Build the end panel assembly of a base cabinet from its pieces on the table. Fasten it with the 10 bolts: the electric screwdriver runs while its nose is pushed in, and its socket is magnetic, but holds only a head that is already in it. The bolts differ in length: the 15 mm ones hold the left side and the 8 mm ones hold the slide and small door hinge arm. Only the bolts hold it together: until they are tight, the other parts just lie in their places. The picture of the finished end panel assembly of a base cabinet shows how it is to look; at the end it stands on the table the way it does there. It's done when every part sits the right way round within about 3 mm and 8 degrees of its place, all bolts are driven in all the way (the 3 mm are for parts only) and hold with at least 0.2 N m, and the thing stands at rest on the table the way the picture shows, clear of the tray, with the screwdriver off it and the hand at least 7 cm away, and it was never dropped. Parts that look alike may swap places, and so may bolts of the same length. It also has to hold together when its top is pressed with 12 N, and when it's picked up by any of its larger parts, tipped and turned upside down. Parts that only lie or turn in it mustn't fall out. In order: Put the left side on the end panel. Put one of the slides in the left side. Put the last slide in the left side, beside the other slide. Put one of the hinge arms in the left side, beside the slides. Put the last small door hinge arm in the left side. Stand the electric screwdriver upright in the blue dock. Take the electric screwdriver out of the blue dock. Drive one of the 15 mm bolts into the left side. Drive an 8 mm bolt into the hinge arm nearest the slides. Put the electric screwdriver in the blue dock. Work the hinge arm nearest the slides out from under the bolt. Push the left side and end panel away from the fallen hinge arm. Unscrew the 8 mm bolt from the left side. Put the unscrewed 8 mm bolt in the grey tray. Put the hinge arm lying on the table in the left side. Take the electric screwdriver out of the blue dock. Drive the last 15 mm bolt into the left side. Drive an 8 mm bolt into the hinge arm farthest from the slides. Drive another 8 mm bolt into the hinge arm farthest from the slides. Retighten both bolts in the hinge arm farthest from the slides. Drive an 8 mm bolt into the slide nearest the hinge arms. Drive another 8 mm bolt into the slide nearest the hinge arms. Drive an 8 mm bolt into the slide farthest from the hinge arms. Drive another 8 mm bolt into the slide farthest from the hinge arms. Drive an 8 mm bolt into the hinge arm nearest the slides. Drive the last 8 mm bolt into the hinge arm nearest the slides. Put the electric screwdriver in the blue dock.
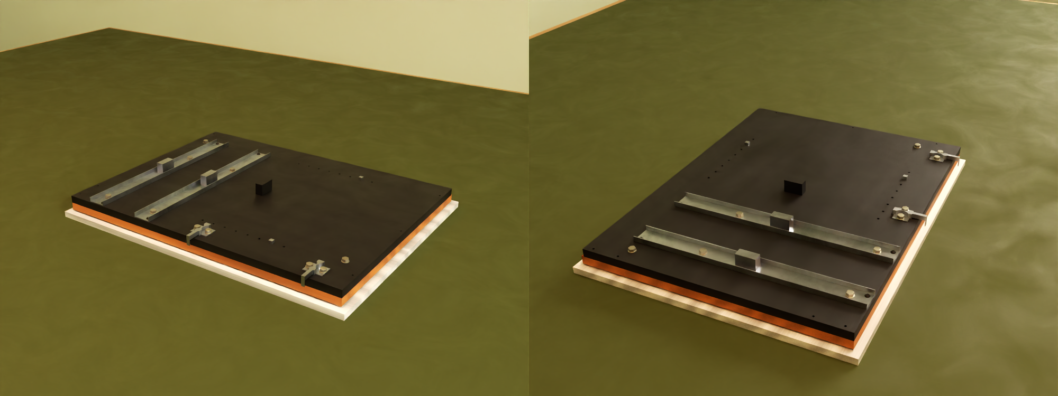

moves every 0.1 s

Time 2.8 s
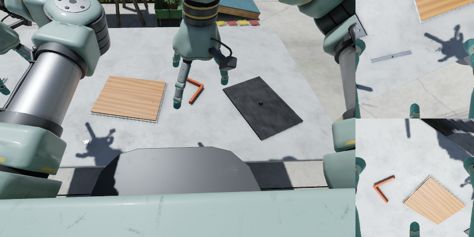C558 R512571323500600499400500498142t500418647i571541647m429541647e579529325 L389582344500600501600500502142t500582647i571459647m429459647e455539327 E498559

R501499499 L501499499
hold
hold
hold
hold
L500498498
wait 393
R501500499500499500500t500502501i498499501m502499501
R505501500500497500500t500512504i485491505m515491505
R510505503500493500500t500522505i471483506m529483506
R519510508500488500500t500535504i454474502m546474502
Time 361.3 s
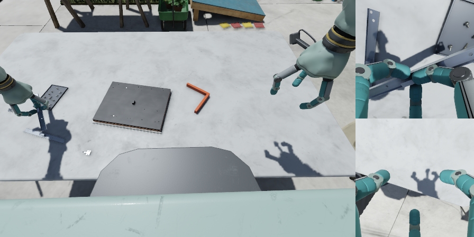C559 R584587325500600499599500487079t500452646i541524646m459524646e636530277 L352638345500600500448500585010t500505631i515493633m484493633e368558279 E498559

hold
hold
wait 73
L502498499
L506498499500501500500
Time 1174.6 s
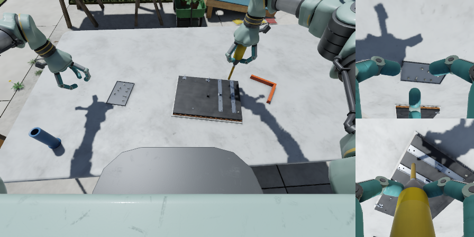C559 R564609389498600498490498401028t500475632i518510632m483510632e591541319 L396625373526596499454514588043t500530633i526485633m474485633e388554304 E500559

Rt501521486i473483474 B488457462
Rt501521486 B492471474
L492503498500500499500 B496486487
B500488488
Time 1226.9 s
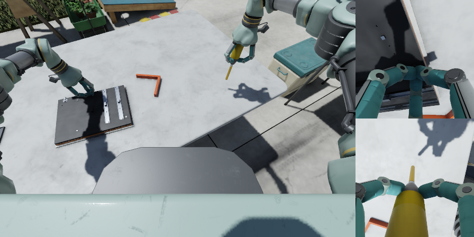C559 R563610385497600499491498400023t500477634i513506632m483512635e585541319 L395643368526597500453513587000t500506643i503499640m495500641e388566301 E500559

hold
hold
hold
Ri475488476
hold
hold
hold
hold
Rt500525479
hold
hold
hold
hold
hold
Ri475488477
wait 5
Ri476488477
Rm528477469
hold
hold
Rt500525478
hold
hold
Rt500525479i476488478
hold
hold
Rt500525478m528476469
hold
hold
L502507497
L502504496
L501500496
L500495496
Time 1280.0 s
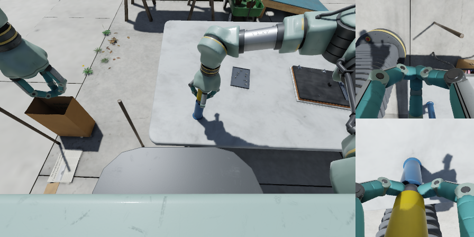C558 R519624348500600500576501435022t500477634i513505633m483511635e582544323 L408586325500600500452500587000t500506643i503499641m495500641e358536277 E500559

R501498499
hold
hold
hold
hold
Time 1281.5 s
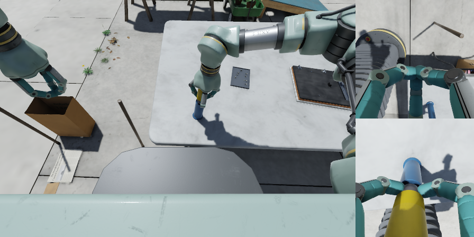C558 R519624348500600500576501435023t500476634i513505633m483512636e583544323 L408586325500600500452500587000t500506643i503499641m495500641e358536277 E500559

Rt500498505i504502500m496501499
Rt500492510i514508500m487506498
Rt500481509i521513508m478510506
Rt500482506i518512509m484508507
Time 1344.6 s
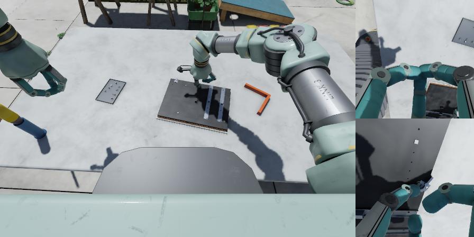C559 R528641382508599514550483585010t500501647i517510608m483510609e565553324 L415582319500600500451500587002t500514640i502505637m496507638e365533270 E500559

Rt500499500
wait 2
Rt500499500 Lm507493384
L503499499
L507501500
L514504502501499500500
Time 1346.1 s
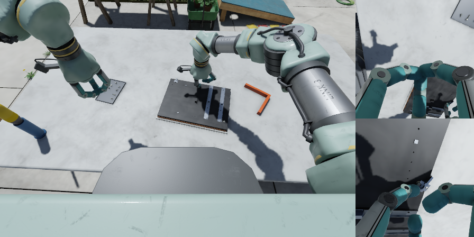C559 R528641382508599514550483585010t500500647i517510608m483510609e565553324 L442592327502600505442498581003t500515639i502506637m496507637e379537292 E500559

L567521517504493497500
L566521517504493497500
L565522517504493497500
L564523517504493496500
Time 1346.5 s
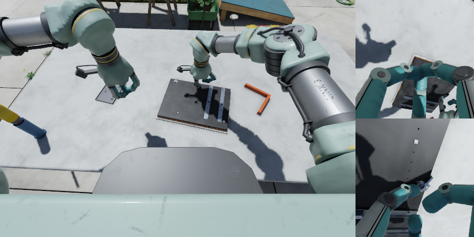C559 R528641382508599514550483585010t500500647i517510608m483510609e564553324 L462599333504600509436496577003t500515639i502506637m496507637e393542306 E500559

L564524515503493496500e552520533
L564524515503493496500
L564524516503493497500
L564524518504493497500
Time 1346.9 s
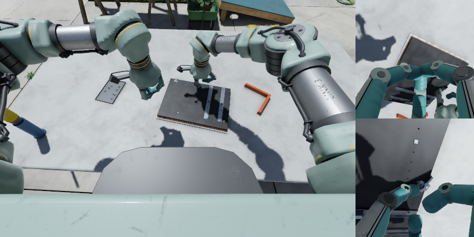C559 R528640382508599514550483585010t500500647i517510608m483510609e565553324 L479605337507599511431496572003t500515639i502506637m496507637e409548315 E500559

L562524518504493497500
L557526517503494497500
L549528515503495497500
L540531512502496498500
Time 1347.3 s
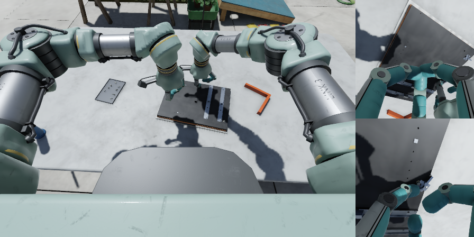C559 R528640382508599514550483585010t500500647i517510608m483510609e564553324 L499614344509598515426496567003t500515639i502506637m496507637e425554321 E500559

Rt500500501 L529533510502497498500
L520534508
L512535507
L507534507m507492385
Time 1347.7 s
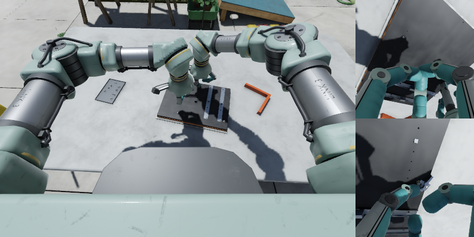C559 R528640382508599514550483585010t500500647i517510608m483510609e564553324 L506625347510598517424496565002t500514639i501505636m496508637e432562321 E500559

L504530506
Rt500499500 L502525504
L502517501
L501511500
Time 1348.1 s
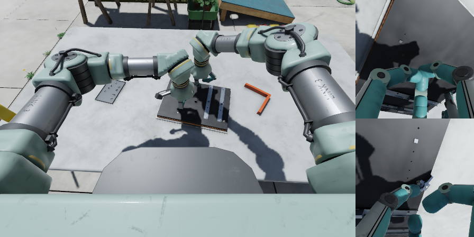C559 R528640382508599514550483585010t500500647i517510608m483510609e564553324 L507634349510598517424496565002t500514639i500504635m496509636e434568321 E500559

Rt500499500
hold
hold
Lm504489386
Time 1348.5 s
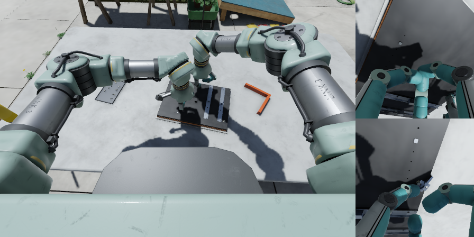C559 R528640382508599514550483585010t500500646i517510608m483510609e564553324 L508635349510598517424496565003t500513638i496504632m495510634e434569320 E500559

Lm505488386
Lm507489388
Lm506488388
Lm506488387
Lm508489388
Rt500499501 Lm509489387
Lm506488388
Lm507489388
Lm509490388
Lm505488387
Lm509489387
Lm507488388
Lm509489389
Lm505488387
hold
Lm507488388
Lm507489389
Lm507488388
Lm506488387
Lm509489387
Rt500498500 Lm506488388
Lm508488388
Lm507488389
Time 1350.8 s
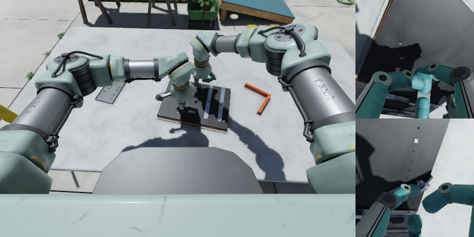C559 R528640382508599514550483585010t500500646i517510608m483510609e564553324 L508635349510598517424496565005t500509636i492504629m494513632e434569320 E500559

Rt500499501 Lm508486390
Lm508487390
Lm506485389
Lt500494501i507496397m506484391
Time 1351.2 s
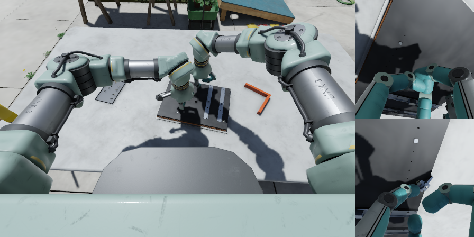C559 R528640382508599514550483585010t500500647i517510608m483510609e564553324 L508635349510598517424496565007t500507635i490505627m494515630e434569320 E500559

Lm508485392
Lm506482393
Lm508482394
Lt500500503m508484394
Lt500498502m506481395
Rt500499501 Lm508482396
hold
Lm506481395
Lm508482396
Lm506481395
hold
Lm508482396
Lm506481395
Lm508481395
Lm508482396
Lm506481395
Lm508481395
Lm508482396
Lm506481395
Lm508481395
Rt500499500 Lm508482396
Lm506481395
Lm508481395
Lm508482396
Lm506481395
Lm508481395
Lm508482396
Lm506481395
L500498498500498500500m508481395
L499497498498493500500m508482396
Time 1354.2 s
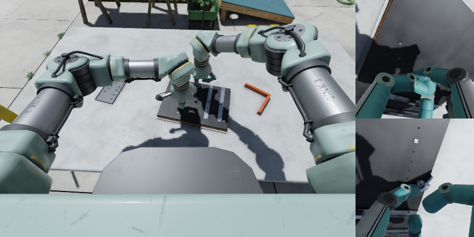C559 R528640382508599514550483585010t500500646i517510608m483510609e564553324 L508635349510598517424496564008t500503634i487507623m494518626e434569320 E500559

L498495496496486500500m506481395
L497493495492474501500m508481395
Rt500500501 L496491493488464501500m508482396
L495491492486457502500m506481395
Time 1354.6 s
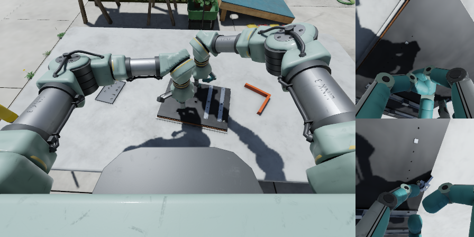C559 R528640382508599514550483585010t500500647i517510608m483510609e564553324 L507634348506599513412500547008t500503634i487507623m494518626e436569321 E500559

L495491492487456503500m508481395
L496492493489463503500m508482396
L497493495492472503500m506481395
Lm508481395
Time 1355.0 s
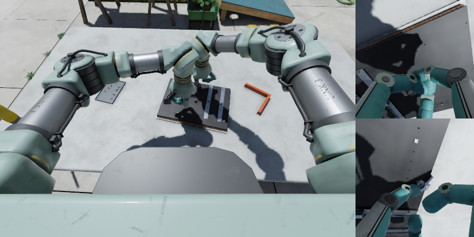C559 R528640382508599514550483585010t500500647i517510608m483510609e564553324 L506632346501600502401501511008t500503634i487507623m494518626e439569321 E500559

Rt500499500 Lm508482396
Lm506481395
Lm508481396
Lt500499503m508482396
Lt500503504m506480395
Lt500499502m508481396
Lt500499502m508482396
Lt500505505i506497403m511483397
Rt500499501 Lt500495503i491506416m527493406
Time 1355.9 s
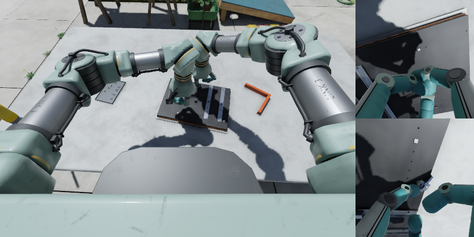C559 R528640382508599514550483585010t500500647i517510608m483510609e564553324 L505631345500600499400500501008t500502634i487506622m494518626e440569321 E500559

Lt500482504i475516458m534499438
Lt500472501i497500516m527498489
Lt500467494i522485531m497485523
Lt500473488i529484530m487477528
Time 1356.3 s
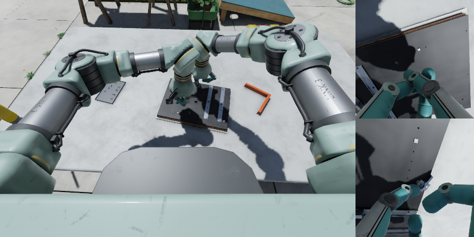C559 R528640382508599514550483585010t500500647i517510608m483510609e564553324 L505631345500600499400500501017t500489645i480497635m498519631e440569321 E500559

Lt500478486i524491518m483477524
Rt500498500 Lt500483488i522499511m492488509
Li522502509m498494503
Lt500486490i524502510
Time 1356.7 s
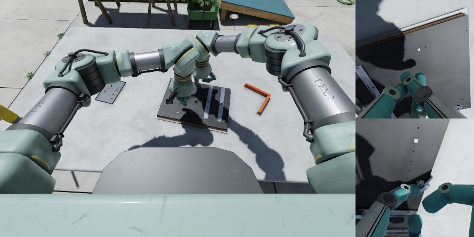C559 R528640382508599514550483585010t500500646i517510608m483510609e564553324 L505631345500600499400500501021t500484643i483485644m483500654e440569321 E500559

Li523503509m500496501
Li524502510
Rt500499501
Lm500496501
Li522504509
Rt500499501 Li524502510
Li523503510
Li524502510
Li523503510
Li523502510
Li523503510
Li522503509
hold
Li523503509
Rt500499501 Lm501496500
Li522504509
Li523502510
Li520503509
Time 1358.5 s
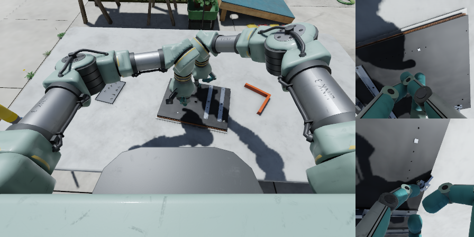C559 R528640382508599514550483585010t500500647i517510608m483510609e564553324 L505631345500600499400500501021t500484643i483484644m483499654e440569321 E500559

Rt500499500 Li522502510m501496501
hold
hold
Lm501496500
hold
Li521503509
Li522503509
Li521503509m501497501
Li522503509m502497500
Lm501496501
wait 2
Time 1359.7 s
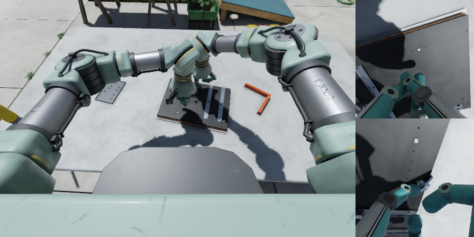C559 R528640382508599514550483585010t500500647i517510608m483510609e564553324 L505631345500600499400500501022t500484643i483484644m482498655e440569321 E500559

hold
Lm500496500
hold
Lm501496500
Rt500500501
Lm501497500
hold
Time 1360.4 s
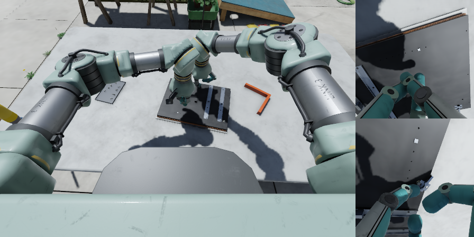C559 R528640382508599514550483585010t500500647i517510608m483510609e564553324 L505631345500600499400500501022t500484643i483484644m483499654e440569321 E500559

Lm502497500
Lm500496501
Rt500499500
hold
Lm501497501
Rt500499500 Lm501496501
hold
Lm501496500
Lm500496500
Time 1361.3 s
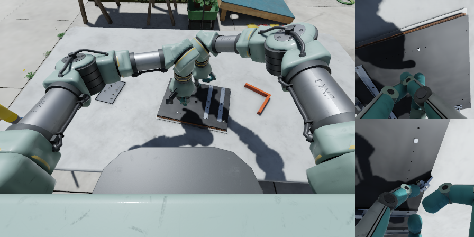C559 R528640382508599514550483585010t500500646i517510608m483510609e564553324 L505631345500600499400500501022t500484643i483484644m482498655e440569321 E500559

Lm500496500
Lm501496501
Li521503509m502496500
Rt500499501 Li517499508m502497500
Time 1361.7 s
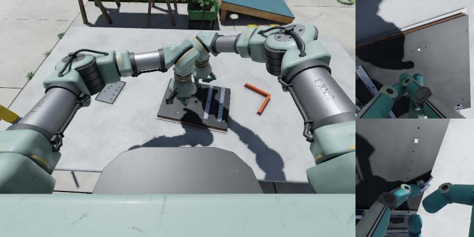C559 R528640382508599514550483585010t500500646i517510608m483510609e564553324 L505631345500600499400500501024t500482642i486481646m482494656e440569321 E500559

Lt500497497i524502509m497495500
Lt500525511i539493511m480487502
Lt500558515i563485508m461476498
Lt500585507i576477502m454471493
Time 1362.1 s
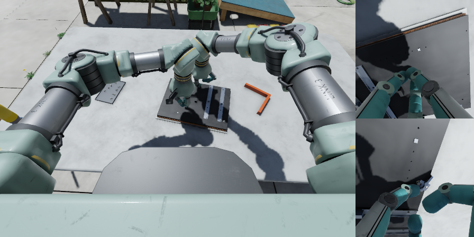C559 R528640382508599514550483585010t500500647i517510608m483510609e564553324 L505631345500600499400500501028t500504652i513477655m469483657e440569321 E500559

Lt500578495i555481493m466479492
Li531490492
Li517495494m487493494
hold
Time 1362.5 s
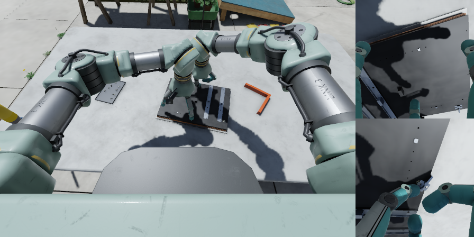C559 R528640382508599514550483585010t500500647i517510608m483510609e564553324 L505631345500600499400500501136t500579648i565460649m436463650e440569321 E500559

Li504499498
hold
hold
Lt500495500i497502500m504502500
Lt500488500i490506500m511506500
